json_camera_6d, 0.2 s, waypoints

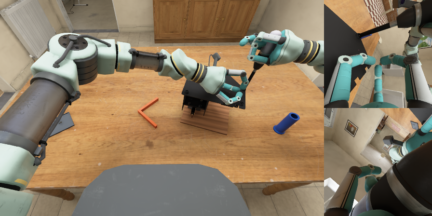R 237 -195 456, -94 -25 22, -32 78 -53, 2, tips 0 0 136, -7 -2 83, 12 -15 82. L 269 -57 514, 93 33 16, 35 -66 -66, 13, tips 0 14 132, 13 -7 132, -13 -7 133. Base. Camera 609, 0 -63 -77
{"right": {"position": [0.237, -0.195, 0.456], "rotation": [0.039, 0.569, 0.821, -0.325, 0.784, -0.528], "gripper": 0.002, "thumb": [0.000, 0.000, 0.136], "index": [-0.007, -0.002, 0.083], "middle": [0.012, -0.015, 0.082]}, "left": {"position": [0.269, -0.057, 0.514], "rotation": [0.111, -0.672, 0.732, 0.351, -0.663, -0.662], "gripper": 0.013, "thumb": [0.000, 0.014, 0.132], "index": [0.013, -0.007, 0.132], "middle": [-0.013, -0.007, 0.133]}, "base": [0.000, 0.000, 0.000]}

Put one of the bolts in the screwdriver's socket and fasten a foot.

{"right": {"position": [0.236, -0.192, 0.456], "rotation": [0.045, 0.571, 0.820, -0.325, 0.784, -0.528], "gripper": 0.000, "thumb": [0.000, 0.000, 0.136], "index": [0.000, 0.000, 0.022], "middle": [-0.020, 0.001, 0.019]}, "left": {"position": [0.269, -0.057, 0.514], "rotation": [0.111, -0.672, 0.732, 0.351, -0.662, -0.662], "gripper": 0.013, "thumb": [0.000, 0.014, 0.132], "index": [0.013, -0.007, 0.132], "middle": [-0.013, -0.007, 0.132]}, "base": [0.000, 0.000, 0.000]}
